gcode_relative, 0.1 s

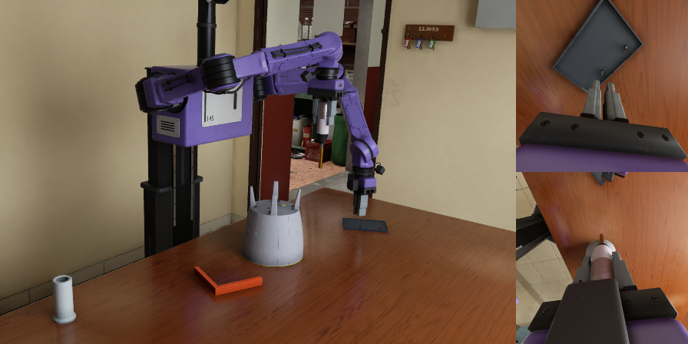R 499 36 378, 0 0 -100, 100 2 0, 35. L 559 210 63, 3 -1 -100, 90 -44 3, 11. Base. Camera 1288 -1297 619, -59 77 -26, 79 62 4

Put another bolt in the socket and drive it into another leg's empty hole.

T1 G91 G1 X0.0 Y0.0 Z0.0 A0.0 B0.0 C0.0 S24.9
T2 G91 G1 X-0.3 Y0.1 Z-6.4
